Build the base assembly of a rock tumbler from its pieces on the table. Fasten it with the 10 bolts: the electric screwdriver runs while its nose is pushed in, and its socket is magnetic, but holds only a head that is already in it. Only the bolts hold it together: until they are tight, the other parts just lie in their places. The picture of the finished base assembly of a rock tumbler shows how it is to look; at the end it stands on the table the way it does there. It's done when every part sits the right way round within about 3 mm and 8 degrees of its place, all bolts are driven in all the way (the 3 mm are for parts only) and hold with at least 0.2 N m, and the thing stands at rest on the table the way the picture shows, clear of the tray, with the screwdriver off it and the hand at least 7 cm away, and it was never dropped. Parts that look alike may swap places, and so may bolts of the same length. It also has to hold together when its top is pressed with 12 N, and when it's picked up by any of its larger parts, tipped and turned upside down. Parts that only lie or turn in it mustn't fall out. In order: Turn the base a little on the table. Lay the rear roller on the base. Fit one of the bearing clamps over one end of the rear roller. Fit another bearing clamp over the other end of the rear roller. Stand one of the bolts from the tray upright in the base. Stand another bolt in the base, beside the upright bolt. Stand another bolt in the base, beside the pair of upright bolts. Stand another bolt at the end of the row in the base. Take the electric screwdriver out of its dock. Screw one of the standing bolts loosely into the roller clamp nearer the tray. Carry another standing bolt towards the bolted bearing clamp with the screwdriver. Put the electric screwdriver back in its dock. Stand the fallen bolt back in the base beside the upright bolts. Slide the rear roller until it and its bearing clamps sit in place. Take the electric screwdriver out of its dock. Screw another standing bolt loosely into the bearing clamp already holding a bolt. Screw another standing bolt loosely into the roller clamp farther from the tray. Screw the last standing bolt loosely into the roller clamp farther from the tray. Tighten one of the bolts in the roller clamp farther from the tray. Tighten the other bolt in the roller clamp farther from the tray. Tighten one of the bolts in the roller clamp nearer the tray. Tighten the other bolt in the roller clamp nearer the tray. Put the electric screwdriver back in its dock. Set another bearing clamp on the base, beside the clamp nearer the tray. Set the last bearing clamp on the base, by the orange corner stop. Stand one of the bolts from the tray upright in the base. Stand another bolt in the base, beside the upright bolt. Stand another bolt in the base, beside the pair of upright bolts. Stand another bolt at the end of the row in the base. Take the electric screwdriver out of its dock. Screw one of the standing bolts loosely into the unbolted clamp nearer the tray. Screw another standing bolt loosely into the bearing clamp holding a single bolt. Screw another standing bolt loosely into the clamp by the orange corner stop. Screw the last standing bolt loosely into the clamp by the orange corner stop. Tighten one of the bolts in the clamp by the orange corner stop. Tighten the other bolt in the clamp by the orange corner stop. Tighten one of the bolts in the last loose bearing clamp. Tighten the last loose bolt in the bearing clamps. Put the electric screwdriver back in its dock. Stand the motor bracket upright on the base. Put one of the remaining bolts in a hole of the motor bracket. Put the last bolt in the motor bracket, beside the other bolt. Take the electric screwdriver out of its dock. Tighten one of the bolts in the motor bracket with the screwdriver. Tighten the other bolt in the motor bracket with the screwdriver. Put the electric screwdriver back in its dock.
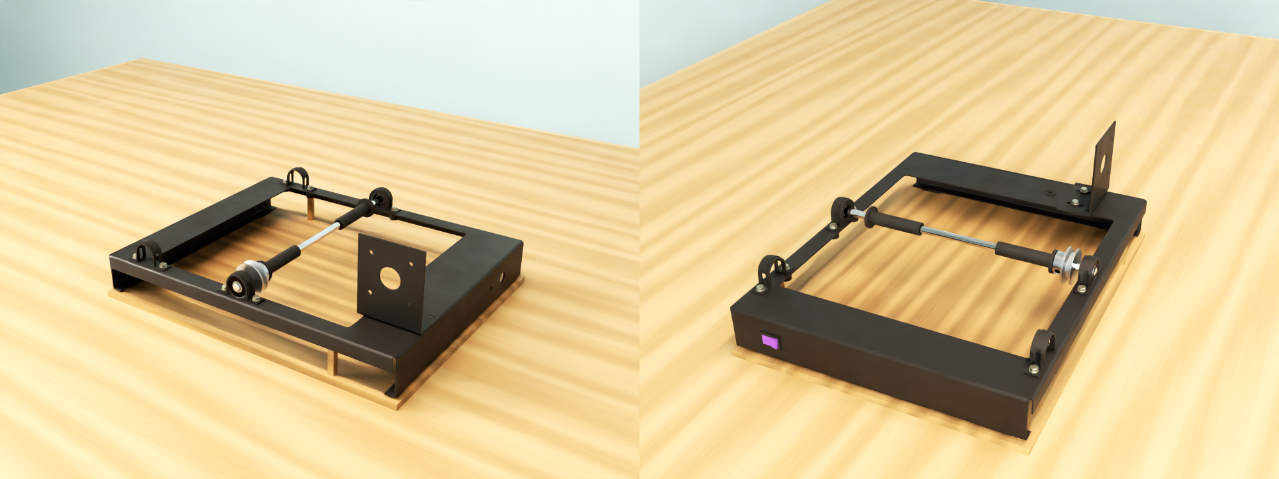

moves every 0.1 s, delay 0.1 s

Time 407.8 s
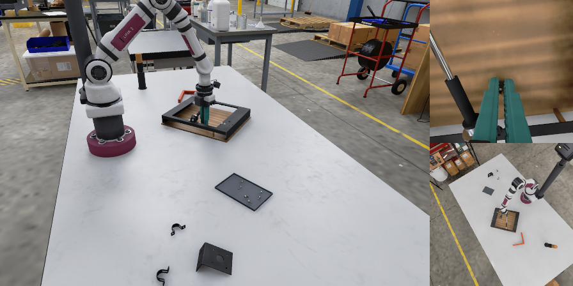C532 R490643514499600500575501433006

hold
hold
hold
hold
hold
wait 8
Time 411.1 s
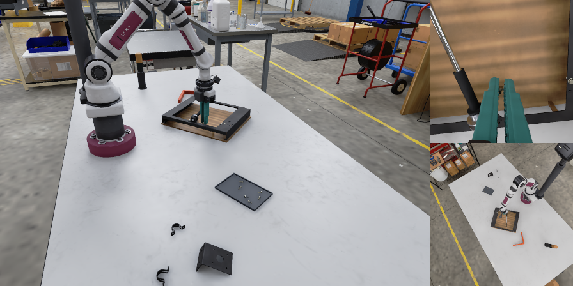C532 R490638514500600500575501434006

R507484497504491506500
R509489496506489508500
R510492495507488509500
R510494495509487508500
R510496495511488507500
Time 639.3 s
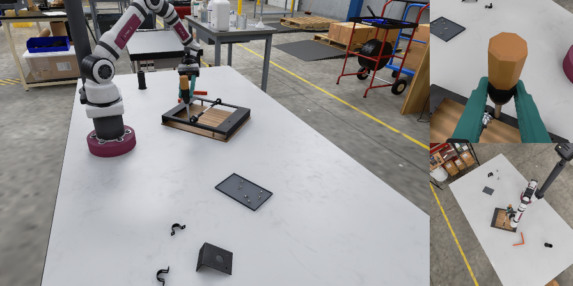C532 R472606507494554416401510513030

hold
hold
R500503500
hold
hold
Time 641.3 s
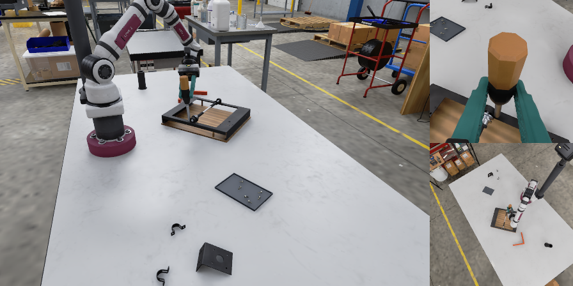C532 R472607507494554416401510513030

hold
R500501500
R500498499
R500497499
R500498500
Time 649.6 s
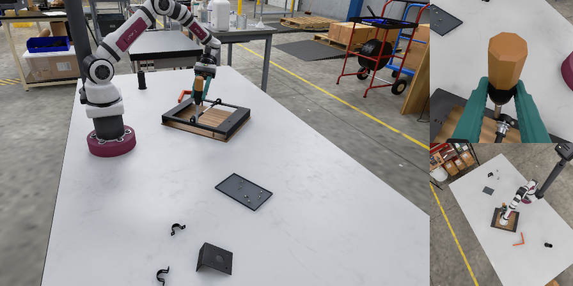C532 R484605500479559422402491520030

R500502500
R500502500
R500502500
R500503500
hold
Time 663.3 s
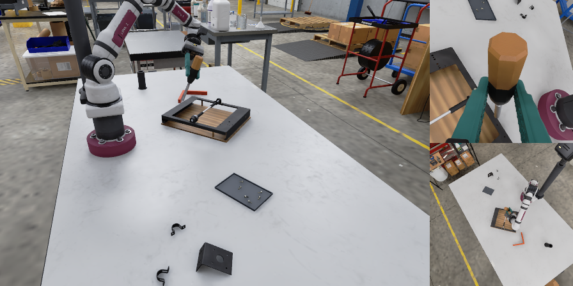C532 R477589518507560420414463465030

R483489527501482499500
R483490527501482499500
R482490526501482499500
R482490525502482500500
R481491527502481499500
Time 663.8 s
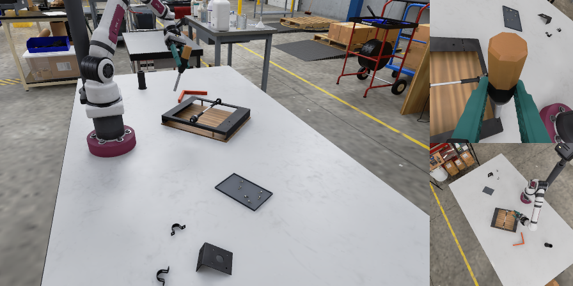C532 R468583532535560428430465437030

R480492529502481499500
R481493531503481499500
R481493532503482499500
R479493532503482499500
R477493533504481499500
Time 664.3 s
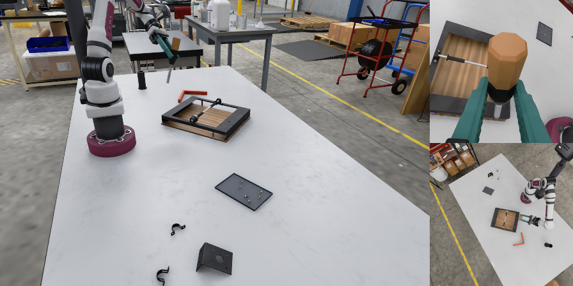C532 R457579548558562447456470416030

R476494535504481500500
R476495537504482500500
R476495539505482499500
R476495540505481499500
R474495541505481499500
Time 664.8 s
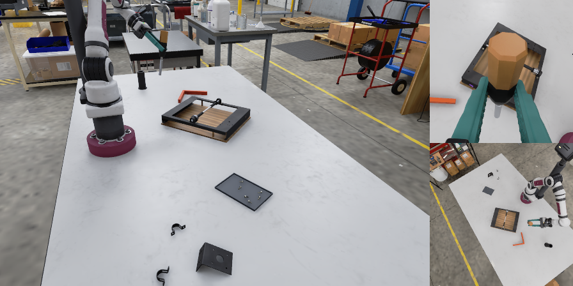C532 R444576567573564475487477404030

R472496543506482500500
R471498544506482500500
R471499545506483499500
R471500546506484499500
R472501547506484499500
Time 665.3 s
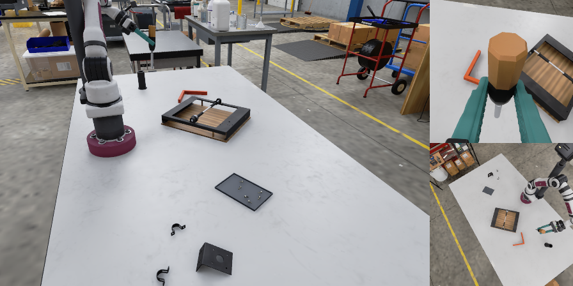C532 R429575590577563505518486403030

R473502546506484499500
R472503545506485499500
R472506544505486499500
R472509544505487499500
R472511544506488500500
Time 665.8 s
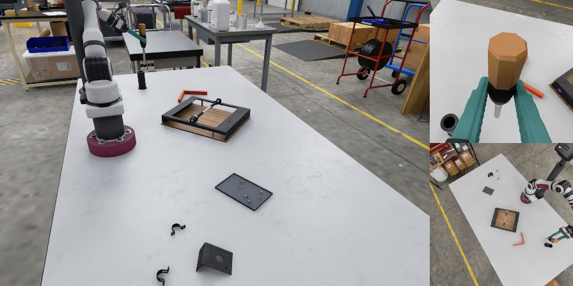C532 R413578614574560530542493410030

R474511541505489500500
R481512532504491499500
R488514522504494499500
R493515513
R497514506501498500500
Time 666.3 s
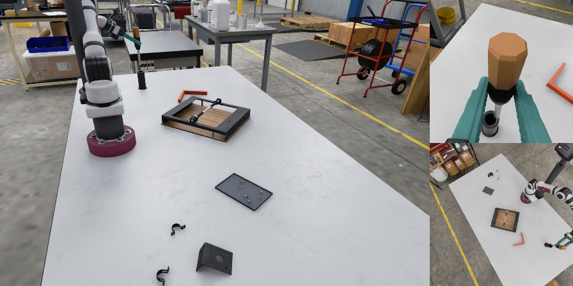C532 R403585630569557545555499416030

hold
hold
R501500500
hold
hold
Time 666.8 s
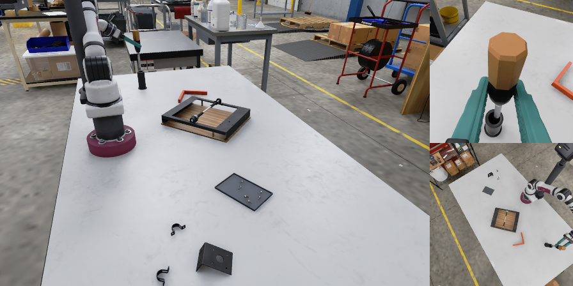C532 R402587631568557546556499417030

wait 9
R499503501
R499509503
R499513503
R499514502
R499517501
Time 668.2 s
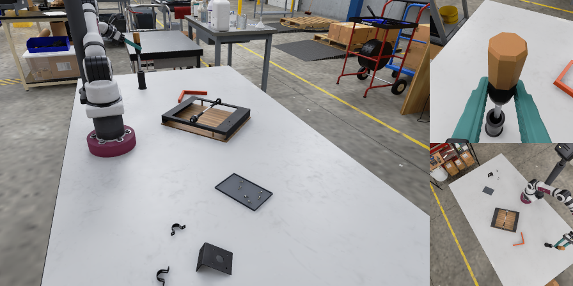C532 R402591632568557546556499417030

R500522500
R500526500
R500528500
R500527499
R500524499
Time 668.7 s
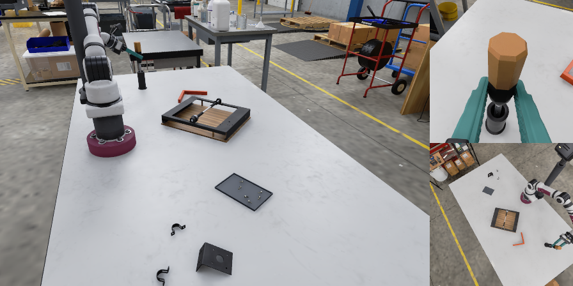C532 R402603632569557546556499417030

R499520500
R499517500
R500513500
R500509500
R500505500
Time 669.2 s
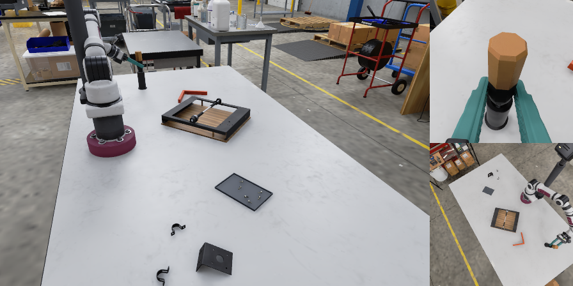C532 R402614632568557546556499417030

R500502500
hold
R500500500
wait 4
R500500500500500500520
hold
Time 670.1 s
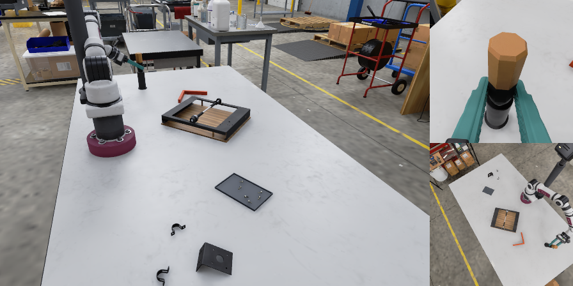C532 R402616632568557546556499417030

hold
hold
hold
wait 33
R500497500
R500488500
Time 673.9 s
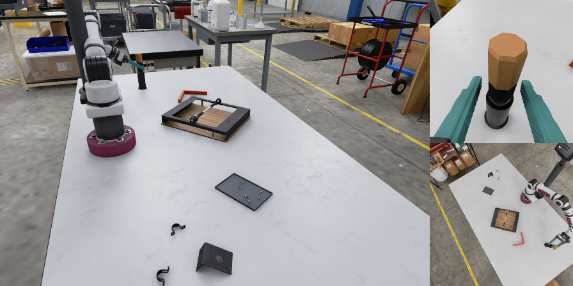C532 R402616632568557546556499417050

R500478500
R499469501
R499461500
R502455498501501501500
R509454495501503502500
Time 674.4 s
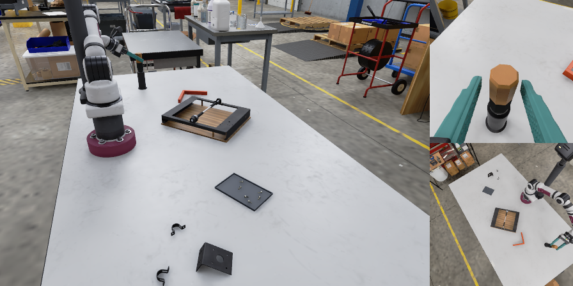C532 R402605632568557546556499417050

R520458490501505503500
R529464485501507505506
R535470479501509506500
R540476475501511507500
R543483472501512507500
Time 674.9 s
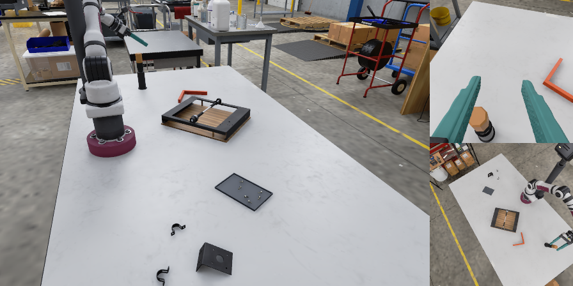C532 R413582626568561541548506412056

R545488470500512507500
R544491467499513507500
R542494465499513507500
R541497464499514507500
R540500463499514507500
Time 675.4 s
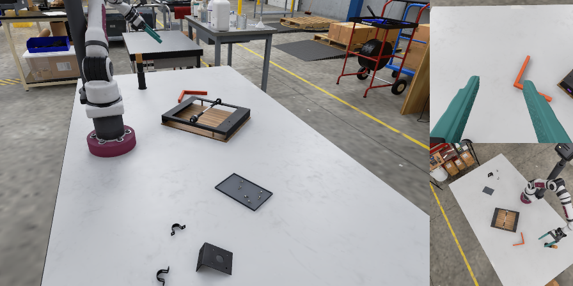C532 R436575610566570527528512405056

R538501461498514507500
R537502460499515507500
R538504459499516506500
R538505458499516506500
R535506456499516507500
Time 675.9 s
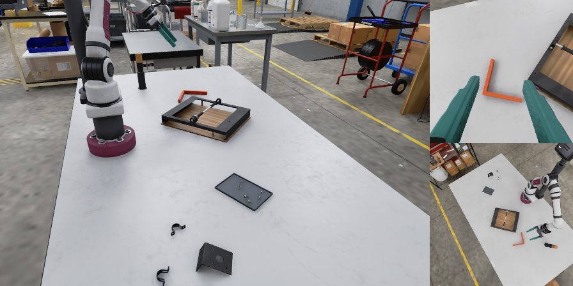C532 R456575589561579511501513401056

R532507455500516507500
R530507454501517506500
R528507454501517505500
R527506454501518506500
R527506454501518506500
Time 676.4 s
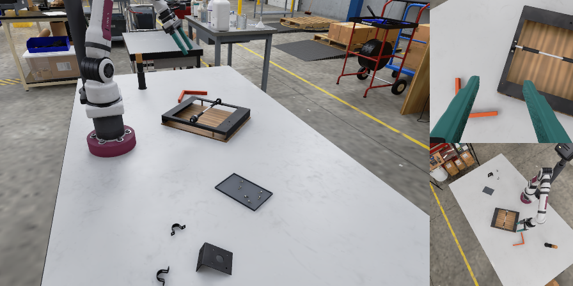C532 R473579566551586496472513405056

R526506454501519505500
R524507454502519505500
R522508455502519505500
R520507455502519504500
R519506453502519504500
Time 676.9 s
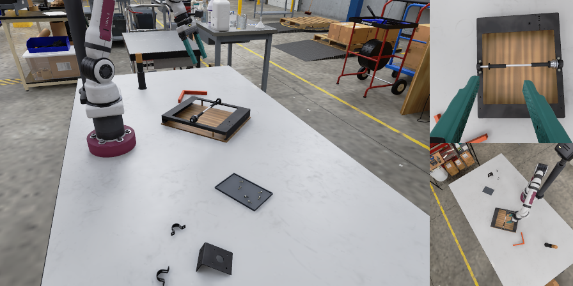C532 R486582542538591486441512420056

R518505453503518504500
R516505454503518503500
R514505454503519503500
R513505453503519502500
R511505454503519502500
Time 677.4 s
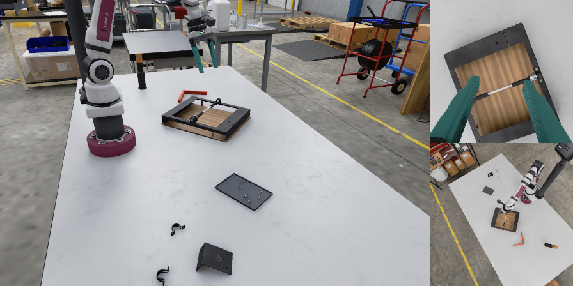C532 R495585518526595481417512445056

R510505455503519502500
R510505455503519502500
R509506456504519501500
R508507457504519501500
R507507456503519501500
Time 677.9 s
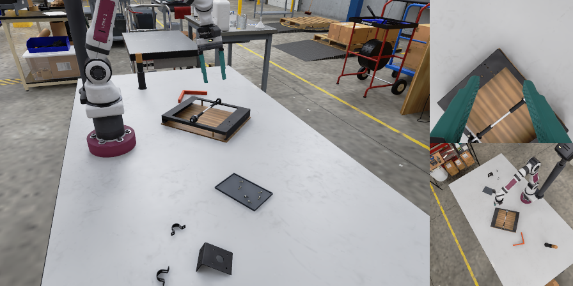C532 R500587495516597483403511476056

R506506456503519501500
R504506457504519500500
R503506457504518500500
R502506456504518499500
R502507455504519499500
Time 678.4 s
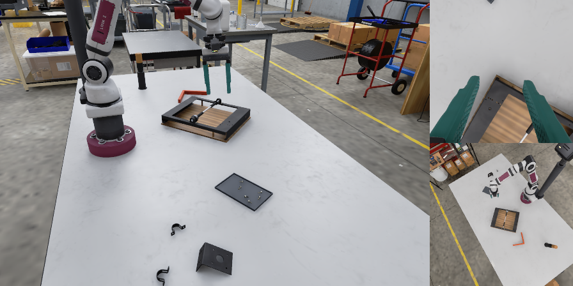C532 R503590472509599487401510511056

R503507454503519499500
R502507453503519499500
R499507452504519498500
R497507451504518497500
R498507452503518497500
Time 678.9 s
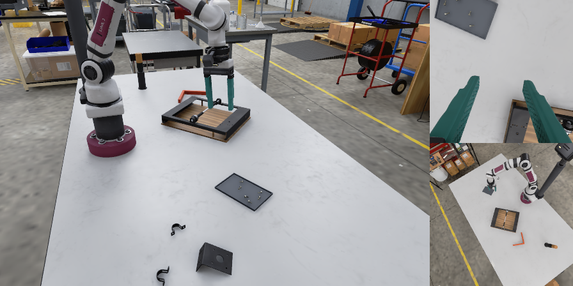C532 R504593448508599494411510544056

R497507452503519497500
R495506450503519497500
R493506448503518496500
R491507448503518496500
R489508448503519495500
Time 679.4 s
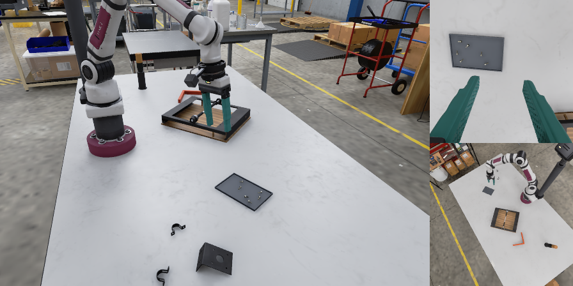C532 R502596423512599498430510571056

R488508448503519495500
R487508448502518495500
R485509449502518495500
R482511450502518495500
R480513450502517495500
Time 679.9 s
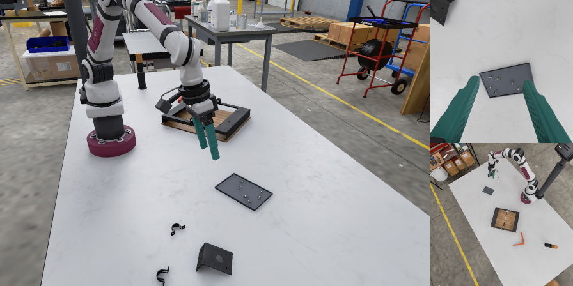C532 R496600396521598500458509590056

R479515451502517494500
R478518452502516494500
R477520454502516495500
R477522455502516495500
R477525457502515495500
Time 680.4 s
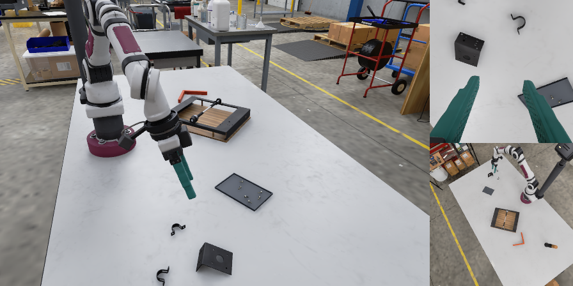C532 R485608371531595498487506599056

R477530459501514495500
R476533463501513496500
R477533468502511496500
R480532473502510497500
R484530480501508497500
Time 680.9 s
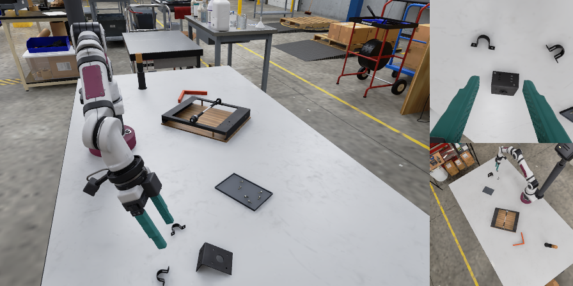C532 R473623351538592494511502599056

R488524487500506498500
R493513493
hold
R500501500500501500500
hold
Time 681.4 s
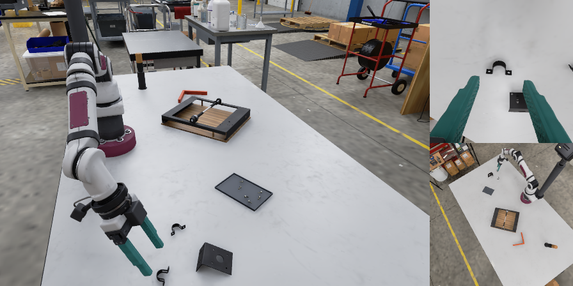C532 R468632345540591492519500598056

hold
hold
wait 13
R500503499500499500476
R502510497500498500500
R503516497500498500500
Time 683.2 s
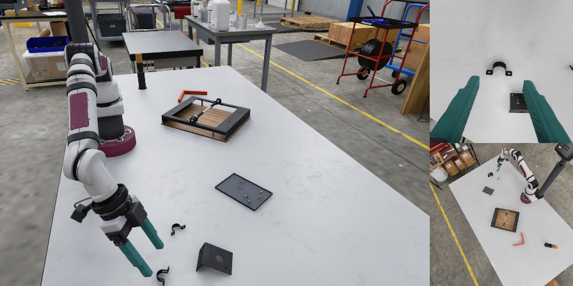C532 R468632345540591492519500598056

R504517497499498500500
R504515497
R503513498
R503510499
R502508499
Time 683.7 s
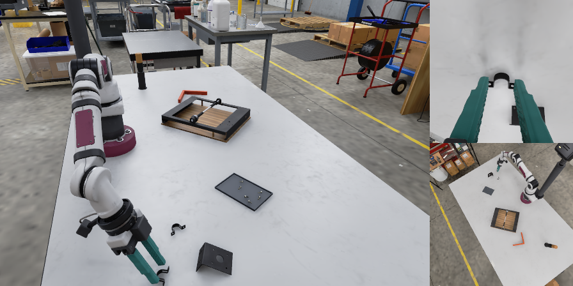C532 R470641343540591493517500599032

R501506500
hold
hold
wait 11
R501500500
R501500500500499500497
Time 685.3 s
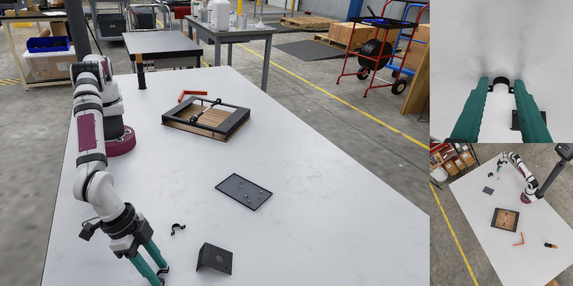C532 R470643343540591493517500599032

hold
hold
R500500499500500500497
hold
R500500500500500500497
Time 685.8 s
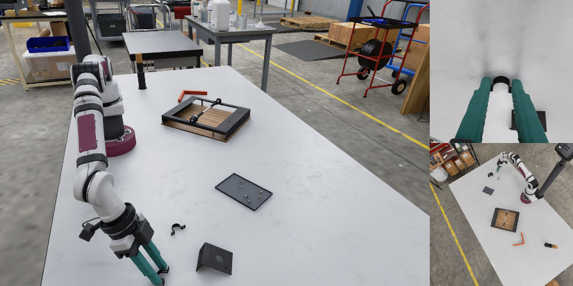C532 R471643343540591493516500599026

hold
R500500500500500500497
hold
R500500500500500500497
R500500500500500500497
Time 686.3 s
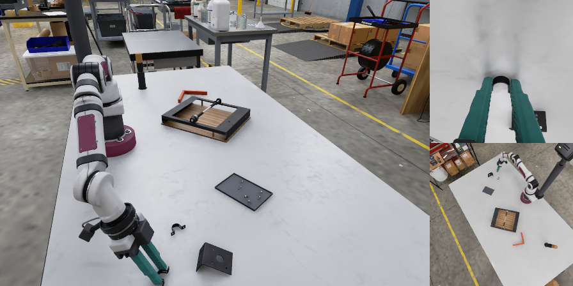C532 R471643343540591493516500599022

R500500500500500500497
R500500500500501500497
hold
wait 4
R500500500500499500497
hold
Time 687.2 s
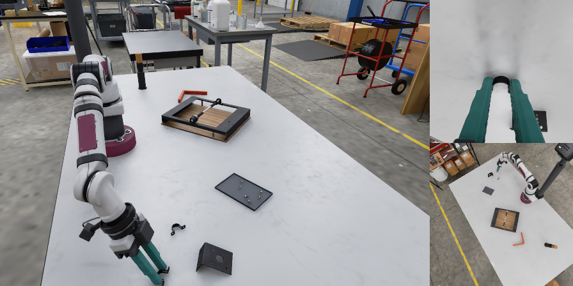C532 R471643343540591493517500599022

hold
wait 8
R501498501
R503492504501500501500
R506486510502499502500
R509484519504497502500
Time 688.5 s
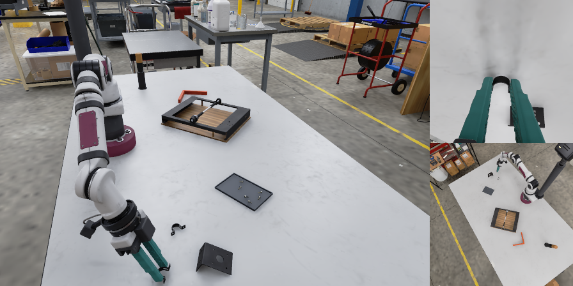C532 R471641344539592494516500599022

R513483529506496503500
R517483538508495505500
R517484545509494506500
R516486549510493507500
R515488550510492508500
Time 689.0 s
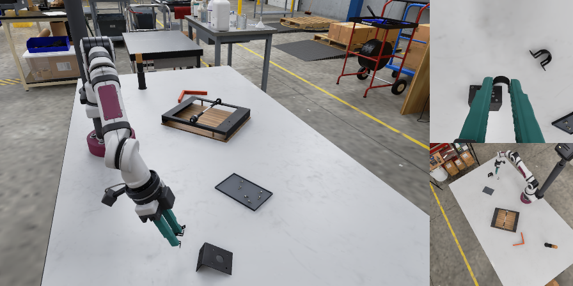C532 R479632363532595507508490599022

R513489550509492509500
R512489551509492509500
R511489554509492510500
R510491556508492510500
R508492556507492511500
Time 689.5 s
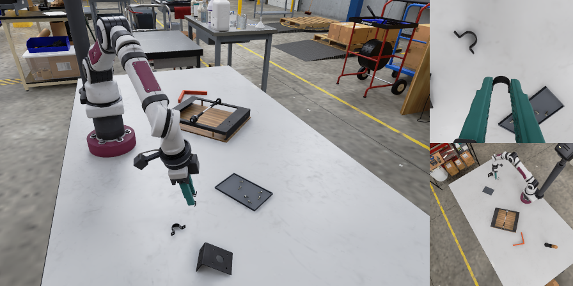C532 R485626390513596524498477597022

R506492555507491512500
R504492555506491512500
R503493555505490513500
R501493555505490514500
R500492555504489514500
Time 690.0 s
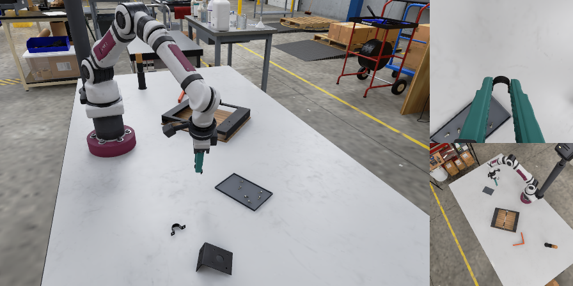C532 R488622418488594531488467594022

R497492556502489514500
R494494556501488514500
R493496554500488514500
R492497552499487514500
R491497549498487514500
